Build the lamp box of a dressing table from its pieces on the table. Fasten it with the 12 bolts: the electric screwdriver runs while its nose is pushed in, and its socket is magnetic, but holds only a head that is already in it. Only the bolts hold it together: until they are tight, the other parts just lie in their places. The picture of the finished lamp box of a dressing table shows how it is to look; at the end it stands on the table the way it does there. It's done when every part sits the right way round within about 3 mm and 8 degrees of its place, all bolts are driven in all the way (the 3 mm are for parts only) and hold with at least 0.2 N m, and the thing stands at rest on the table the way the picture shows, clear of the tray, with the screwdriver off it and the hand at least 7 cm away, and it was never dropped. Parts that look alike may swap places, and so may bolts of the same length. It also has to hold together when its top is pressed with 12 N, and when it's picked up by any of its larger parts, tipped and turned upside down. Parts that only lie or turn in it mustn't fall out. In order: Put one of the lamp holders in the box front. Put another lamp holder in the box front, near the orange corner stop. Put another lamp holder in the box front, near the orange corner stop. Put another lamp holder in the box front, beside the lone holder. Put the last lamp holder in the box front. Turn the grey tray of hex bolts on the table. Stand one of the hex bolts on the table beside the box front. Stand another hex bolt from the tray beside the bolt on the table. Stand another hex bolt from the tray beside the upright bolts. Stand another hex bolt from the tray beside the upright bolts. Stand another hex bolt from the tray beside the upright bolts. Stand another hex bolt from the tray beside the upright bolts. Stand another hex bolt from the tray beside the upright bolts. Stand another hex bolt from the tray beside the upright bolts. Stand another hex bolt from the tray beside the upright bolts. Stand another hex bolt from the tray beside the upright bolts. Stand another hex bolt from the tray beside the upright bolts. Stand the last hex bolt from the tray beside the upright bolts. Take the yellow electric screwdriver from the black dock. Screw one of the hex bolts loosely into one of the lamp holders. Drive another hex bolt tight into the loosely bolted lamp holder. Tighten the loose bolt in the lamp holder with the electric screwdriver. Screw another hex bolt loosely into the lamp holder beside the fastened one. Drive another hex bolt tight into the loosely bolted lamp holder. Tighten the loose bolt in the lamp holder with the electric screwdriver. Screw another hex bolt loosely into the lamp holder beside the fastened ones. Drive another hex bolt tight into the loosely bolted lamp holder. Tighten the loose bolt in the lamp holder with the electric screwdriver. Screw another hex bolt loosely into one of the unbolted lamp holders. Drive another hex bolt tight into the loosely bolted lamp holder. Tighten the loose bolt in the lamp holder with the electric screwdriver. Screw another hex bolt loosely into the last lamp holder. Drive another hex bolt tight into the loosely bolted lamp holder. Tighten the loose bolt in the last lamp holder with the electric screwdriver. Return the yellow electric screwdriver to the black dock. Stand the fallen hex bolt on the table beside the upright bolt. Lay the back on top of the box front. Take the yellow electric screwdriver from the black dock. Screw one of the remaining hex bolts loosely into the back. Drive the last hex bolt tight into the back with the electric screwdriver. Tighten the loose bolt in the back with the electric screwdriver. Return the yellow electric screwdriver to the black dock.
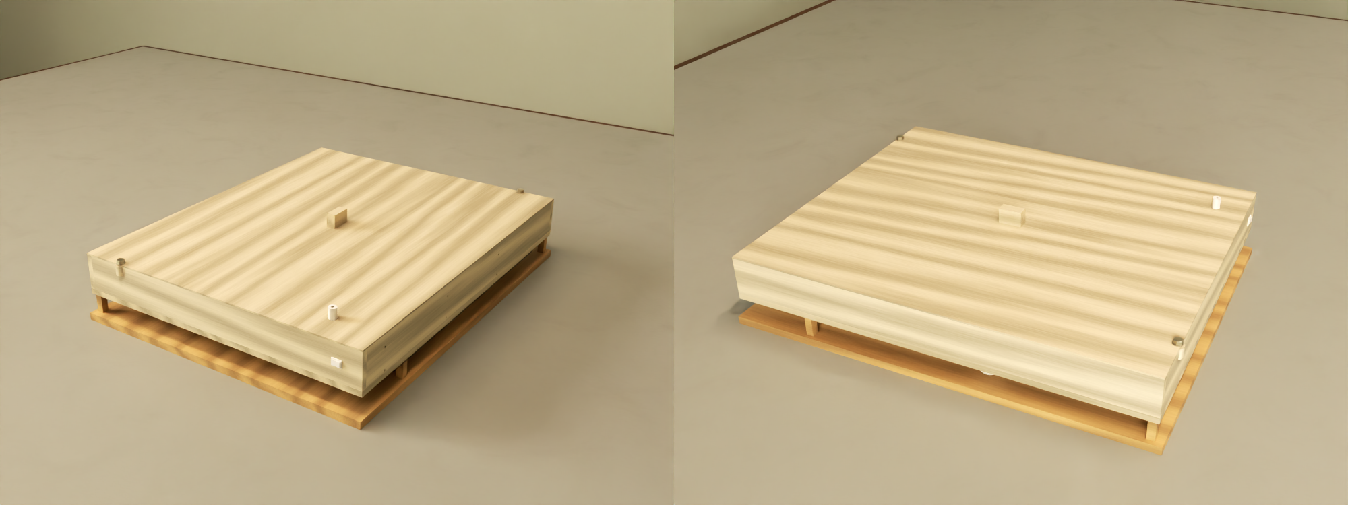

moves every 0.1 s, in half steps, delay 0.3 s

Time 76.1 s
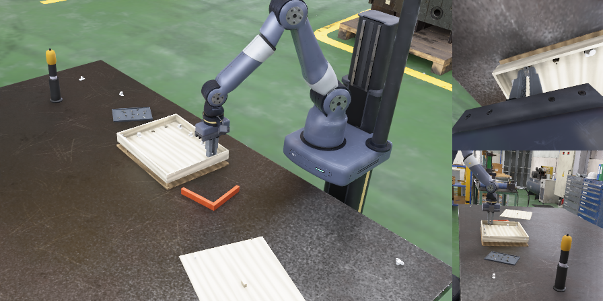C533 R502756639500600500423500436009e555633656

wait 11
R500500500
R502504499
R502510499
R502512499
R502512499
hold
R502502500
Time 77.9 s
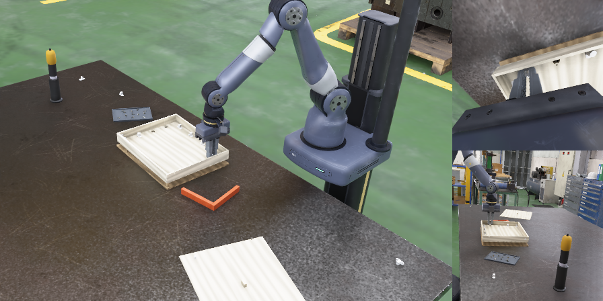C533 R502757638500600500423500436009e554634656

hold
R502500500500500500507
hold
hold
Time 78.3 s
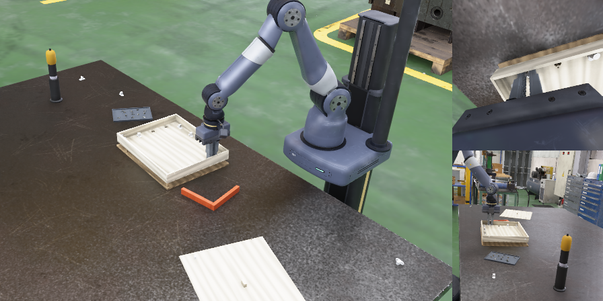C533 R502759638500600500423500436009e553635655

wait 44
R500498502
R500494502
R502486500
R502472499
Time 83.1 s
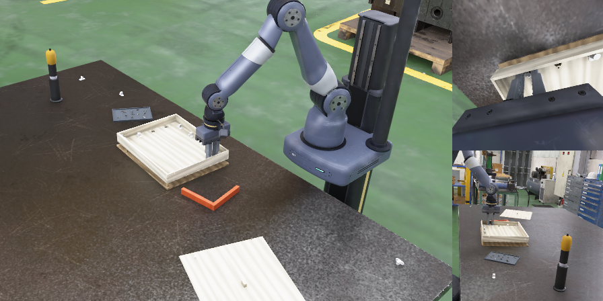C533 R502759638500600500423500436016e553635655

R510458492500496500540
R533450475500486500540
R558450456500476500540
R575460444500468500534
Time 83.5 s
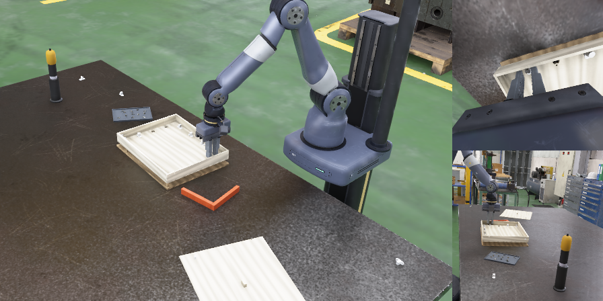C533 R503755638500600500423500436016e555633656

R581472437500464500500
R581480437500464498500
R583484438499462498500
R586486434499462498500
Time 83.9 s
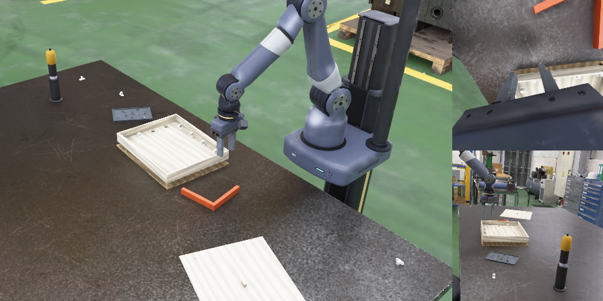C533 R516745628499600500437500422048e567627655

R586488434500462500500
R586490434500462500500
R583490436499462498500
R584492434499462498500
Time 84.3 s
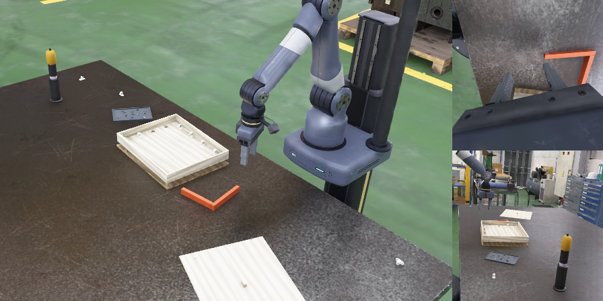C533 R534742613500600500461500408060e578624653

R584494432498462500500
R584494434498462500500
R583494436499464498500
R586496434500462498500
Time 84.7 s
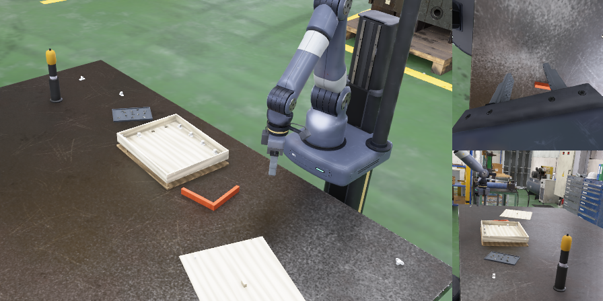C533 R552740599499600500489500401060e586623650

R584498434500462498500
R584498434499462498500
R583496436499462498500
R582496433498462500500
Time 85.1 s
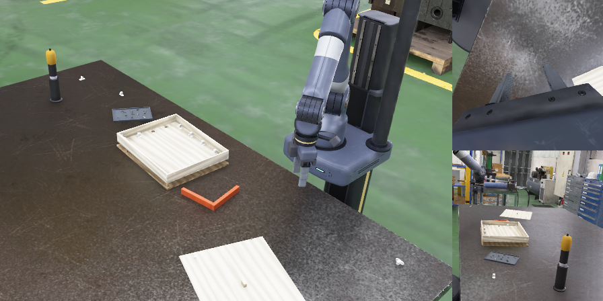C533 R570739584499600501518501402060e591624645

R582498431498464500500
R584498432499462498500
R581498435500462498500
R583500436500464500500
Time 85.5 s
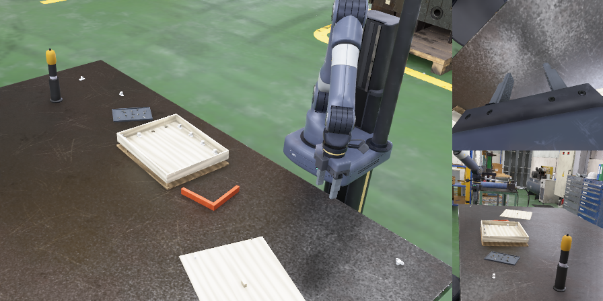C533 R589738570499600500545500411060e596626637

R583502436498464500500
R583502436499462498500
R581504437499462498500
R583510436500462498500
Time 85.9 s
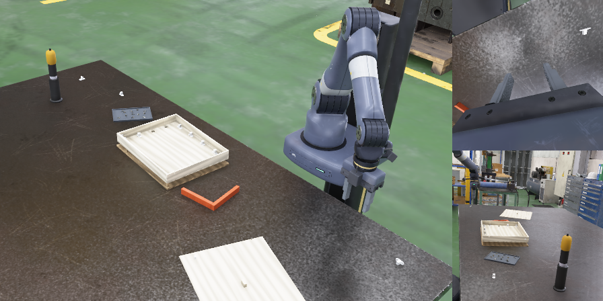C533 R607738555499600500568501427060e603631626

R581514439500466500500
R571520445498470500500
R558526456498474500500
R536528472499482498500
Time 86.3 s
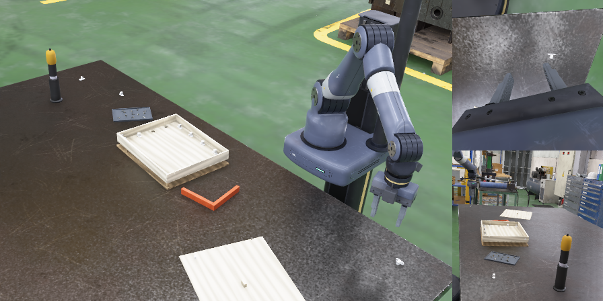C533 R625740541500600501586501449060e611639615

R520526484499490498500
R508518494
R502510499
R500504500500500500500
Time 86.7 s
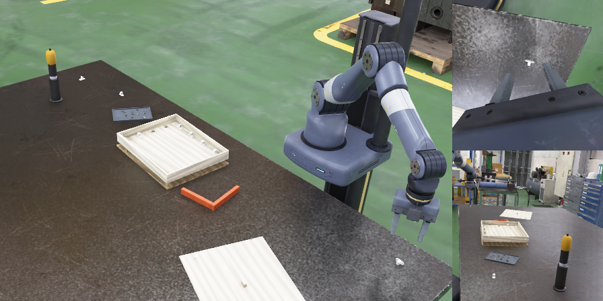C533 R636746532500600500593500464060e617649606

R500500502
hold
hold
hold
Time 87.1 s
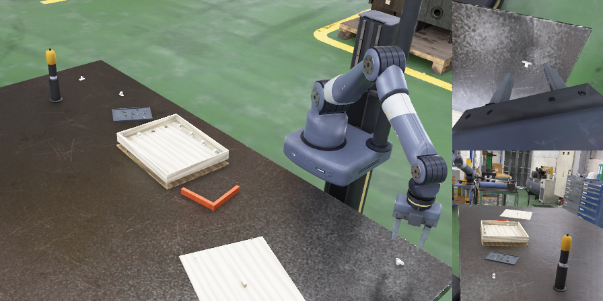C533 R637748531500600500594500465060e618651605

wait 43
R500498502500502500460
R500496502500508498460
R500496502502520499460
R498498500505536497500
R498502500507546496500
R498502500510554494500
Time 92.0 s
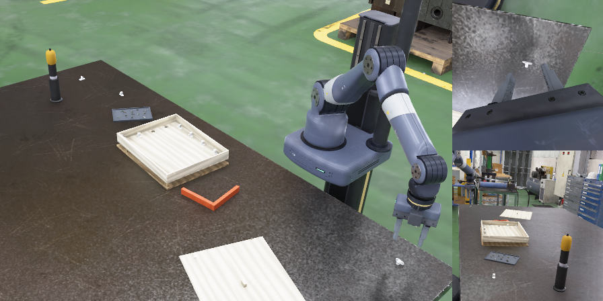C533 R637748531501600501593500462049e618651605

R498502501514558495500
R496504501514560495500
R498504500513560497500
R498504500515558497500
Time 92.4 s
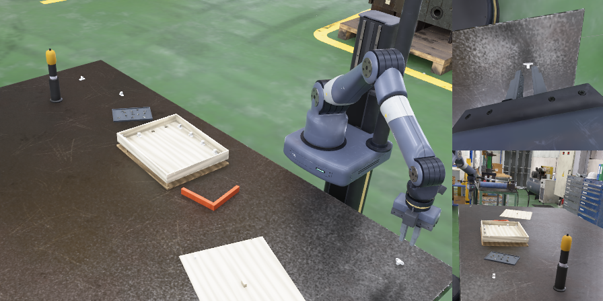C533 R637748531505600505575500434019e617653603

R498504500517558498500
R498504500517560498500
R498504501519558498500
R496504501520558501500
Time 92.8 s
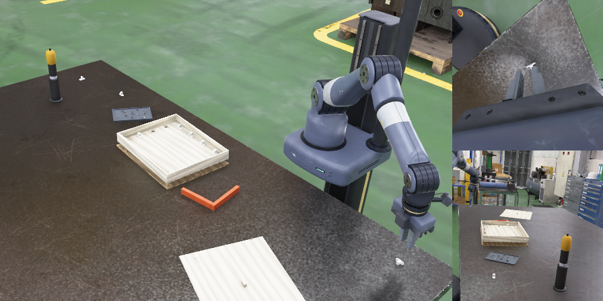C533 R636749531511599512539507408019e615656599

R498504501520556501500
R500504502520556501500
R498504501522558503500
R496504499524558504500
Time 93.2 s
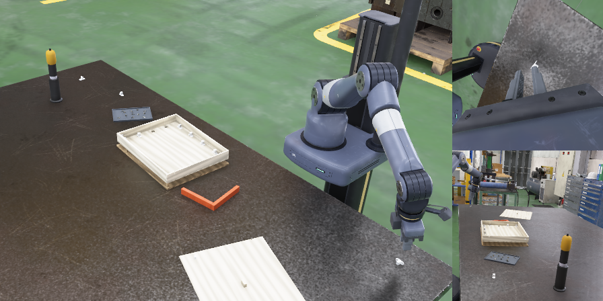C533 R636750530519596519496521402019e613661596

R498504500526556504500
R498506501526552504500
R498506501528554505500
R498504501527554507500
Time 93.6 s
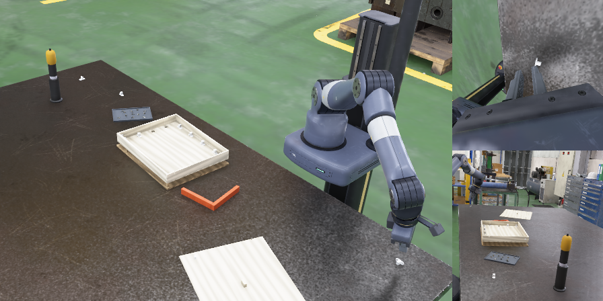C533 R635751530527593525455535418019e610665593

R500504502529552507500
R500504500531552508500
R498504500533552508500
R496504501533550508500
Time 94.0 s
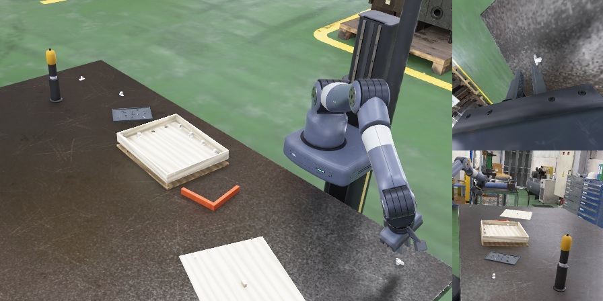C533 R635753530535588531426546451019e608670590

R498506501533548510500
R498506500536548511500
R498506500536548511500
R498506501536546511500
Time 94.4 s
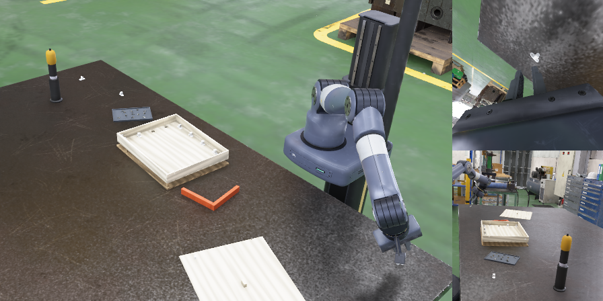C533 R634754529543582537413548495019e605676587

R498504501538544511500
R498506501540544514500
R498506501540542514500
R498506501538538513500
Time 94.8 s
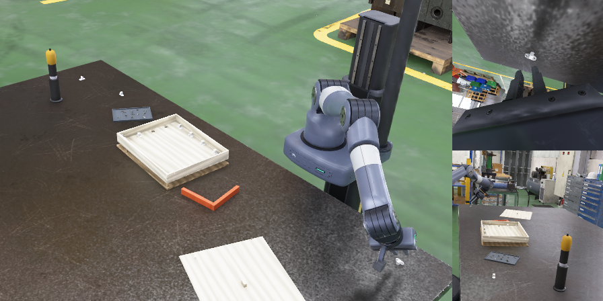C533 R634756529551575542415536538019e603683584

R498508501532532512500
R500506502523520508500
R500502502512510503500
R500502502506506501500
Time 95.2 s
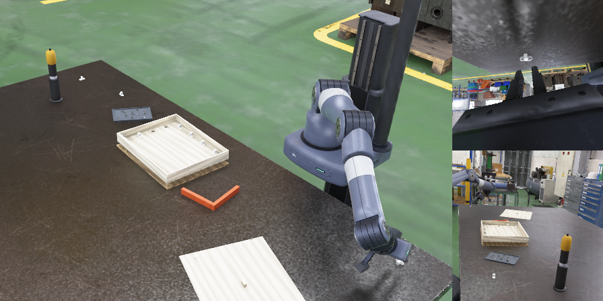C533 R633758529557567547430511570019e600691582

hold
hold
hold
hold
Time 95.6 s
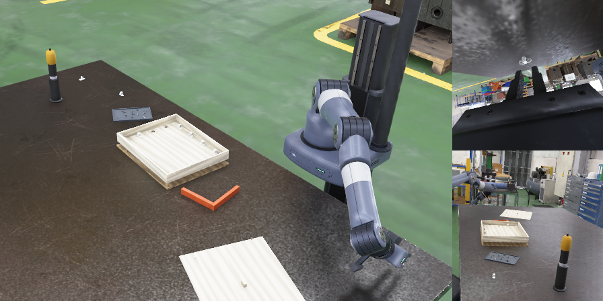C533 R633759529560564548438500578019e599695582

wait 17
R500500502498500500496
R501510504
R505520505
R507526506
R505524505
hold
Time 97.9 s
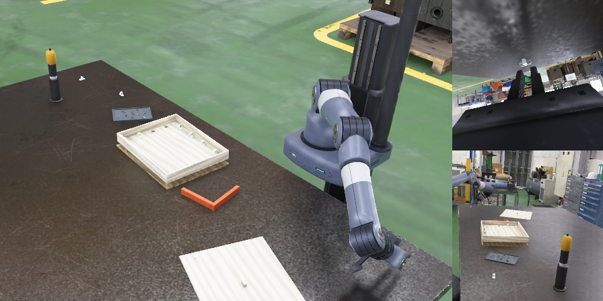C533 R633760529560564548438500578015e599695582

R500502502
hold
hold
hold
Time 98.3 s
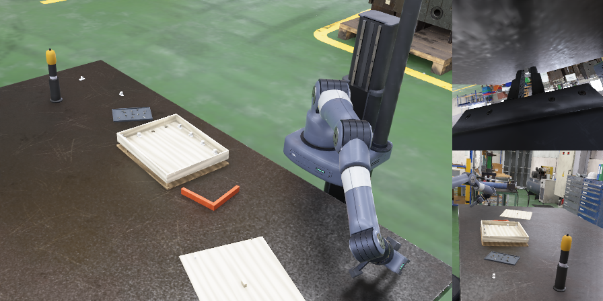C533 R634765530560564548438500578015e600697581

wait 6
R501498502500500500497
hold
R500498502500500500497
hold
R500498502500500500497
hold
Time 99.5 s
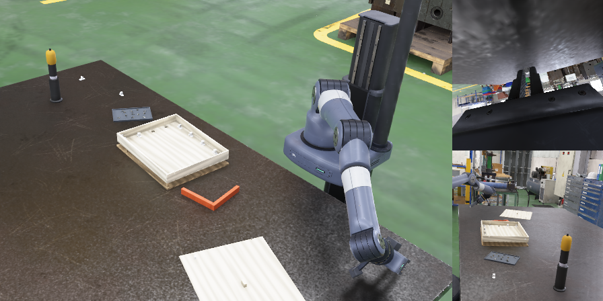C533 R634765530560564548438500578012e600697581

hold
hold
hold
hold
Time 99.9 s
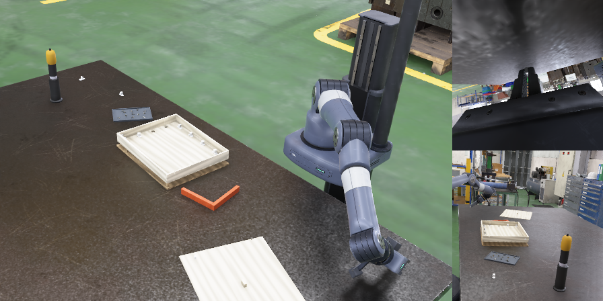C533 R634765529560564548438500578006e600697581

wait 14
R500494502
R500488502499500504500
R500486502496504517500
R501486504492506533500
R501490504487508546500
R500496502481508555500
R500500502474504556500
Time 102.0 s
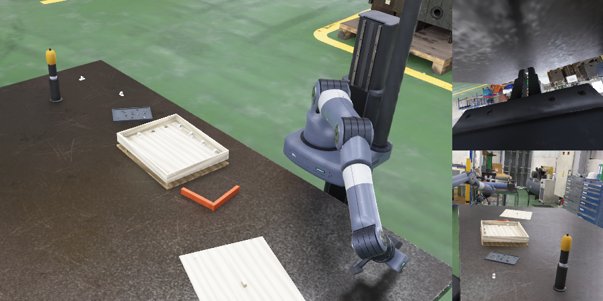C533 R634763529557568546439497579006e601693582

R501500502470500555500
R500498502465496553500
R500498502461490550500
R500500502458484545500
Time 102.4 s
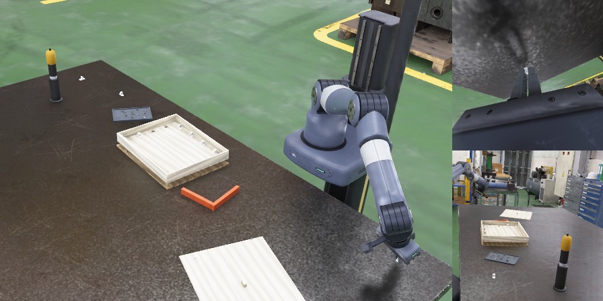C533 R634762530529590533446487583006e609675588

R500500502457480541500
R500500502459476535500
R500502502465476526500
R500502502475482517500
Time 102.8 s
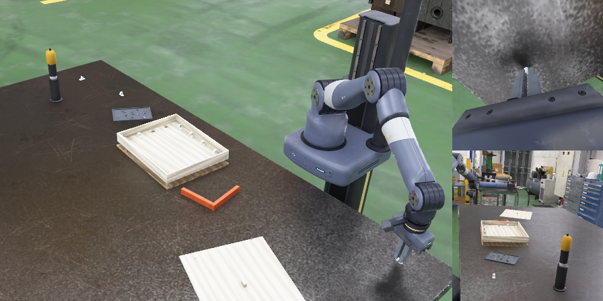C533 R634763530492599507446490583006e620662597

R500502502484488508500
R500500502493494502500
hold
hold
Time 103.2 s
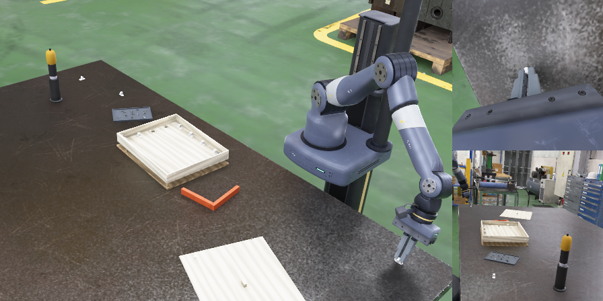C533 R634763530473594478434498575006e627655604

hold
hold
hold
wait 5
R500500502
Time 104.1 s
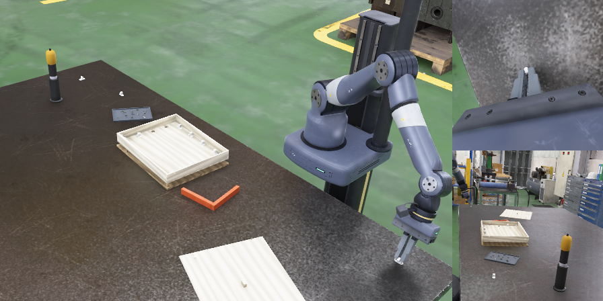C533 R634763530473593475432500573006e627654605

R498504501
R498508501
hold
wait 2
R500498500500500500509
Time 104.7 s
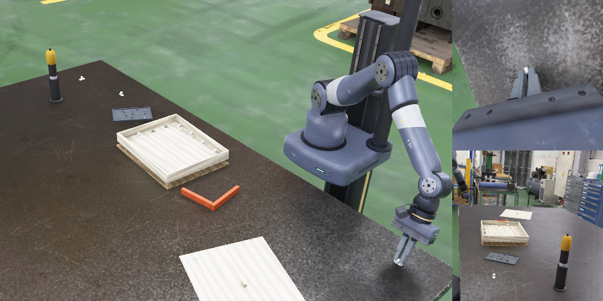C533 R634765530473593475432499573006e627654604

hold
hold
hold
hold
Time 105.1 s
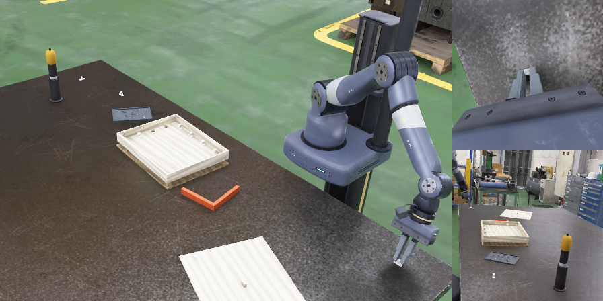C533 R634765529472593475432499573015e627655604

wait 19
R500496502
R500492502
R500482502
R501470504500500500504
R501472502506486501500
R500486502516464504500
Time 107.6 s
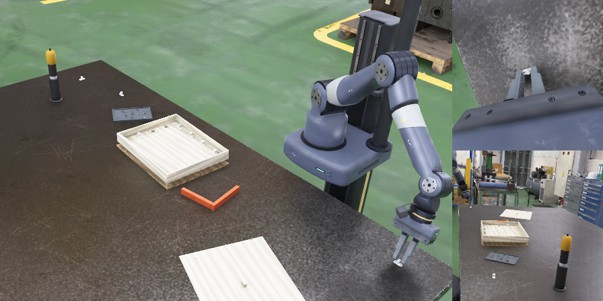C533 R634764530472593475432499573015e627654604

R498496500521450505500
R498500500523446506500
R498500501524446504500
R498500501522444501500
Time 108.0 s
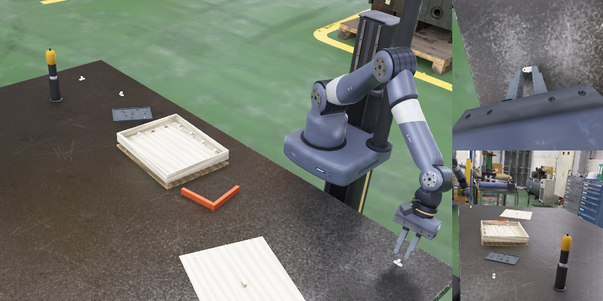C533 R635759530475594478420493559019e626652606

R498498500521442499500
R498500501521442499500
R498500501519444496500
R500502502518444494500
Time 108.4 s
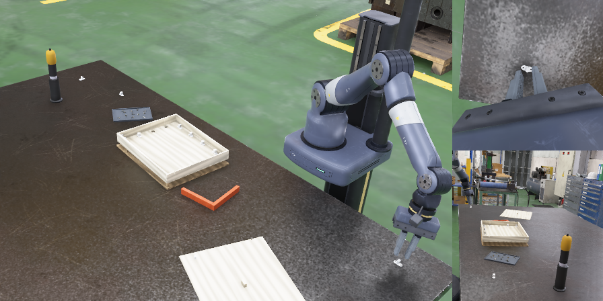C533 R635760530481597485403484519019e624653604

R498502500514442493500
R498502500514442491500
R500500502513444491500
R498500500509448490500
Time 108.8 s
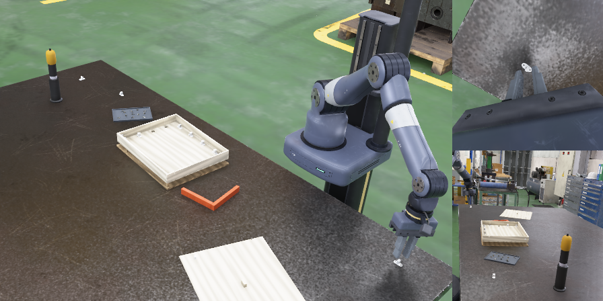C533 R634760529489599493404488475019e621655602

R498500501506460491500
R500500502505474495500
R500500502502486499500
hold
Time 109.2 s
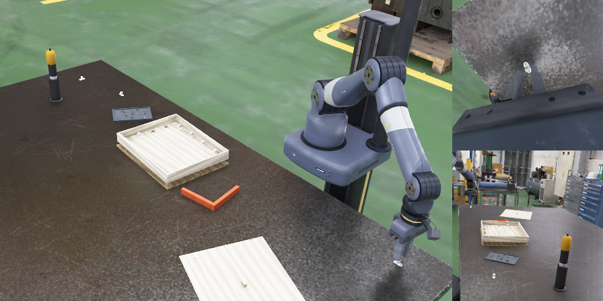C533 R634761529498600498421497438019e619656600

hold
hold
hold
hold
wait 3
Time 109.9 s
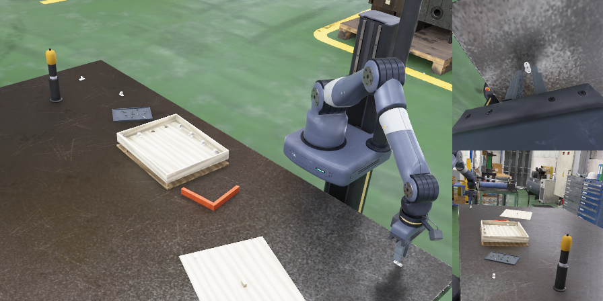C533 R634761529499600500427500431019e618657599

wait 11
R500498500500500500497
R500506502500500500507
R500516502
R500522502
R500520502
R499514504
hold
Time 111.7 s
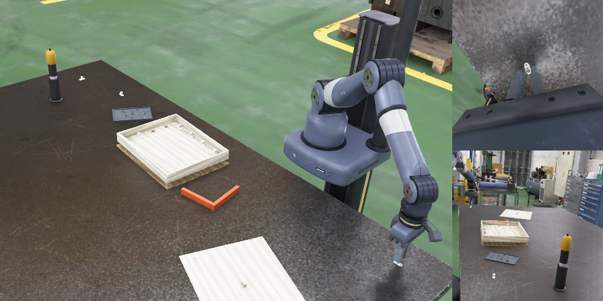C533 R634763529499600500427500431016e618658599

hold
hold
hold
hold
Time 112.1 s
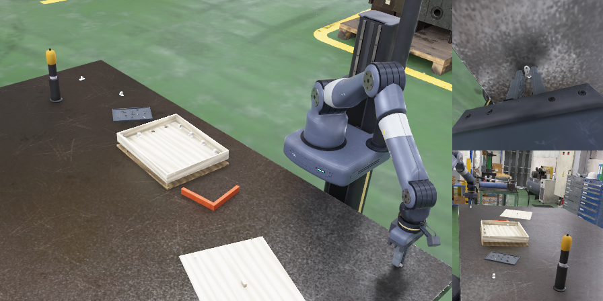C533 R634766529499600500427500431016e618660598

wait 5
R500498502500500500497
hold
R500498502500500500497
hold
R500498502500500500497
hold
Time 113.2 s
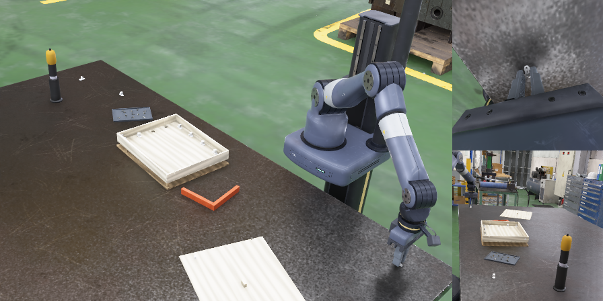C533 R634766529499600500427500431010e618659598

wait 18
R500496500
R500490500
R497474503
R492460506
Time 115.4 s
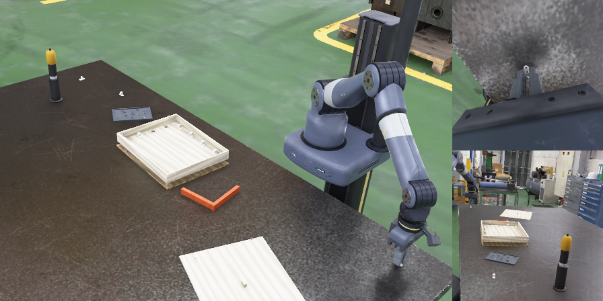C533 R634766529499600500427500431009e618659598

R473450520
R448446537
R431454549
R420464557500502500500
